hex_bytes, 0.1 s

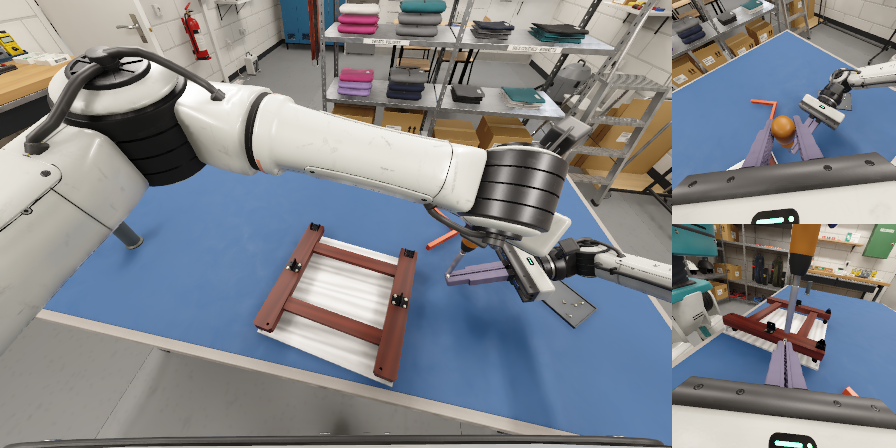R 261 491 268, -95 32 -1, 0 0 100, 2. L 259 312 280, 47 71 52, 73 1 -68, 35. Base. Camera 584, 0 75 66, 100 0 0

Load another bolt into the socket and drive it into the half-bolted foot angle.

800800800800800800FFF7E680B81A800800800FFD800800800
